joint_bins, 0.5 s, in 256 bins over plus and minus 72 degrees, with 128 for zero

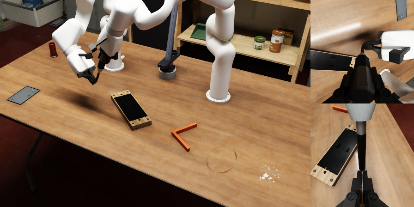R joints -23 -9 24 146 69 57 -127, 446 -177 168, 13 75 -65, 98 -18 0, 2. L joints 42 5 -3 102 24 59 13, 458 -78 320, -1 -42 -91, -27 -87 41, 30. Camera 1548 773 1049, -71 -39 -58, -48 88 0

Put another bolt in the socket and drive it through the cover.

123 126 122 126 117 136 138 26 126 121 127 132 123 134 125 0
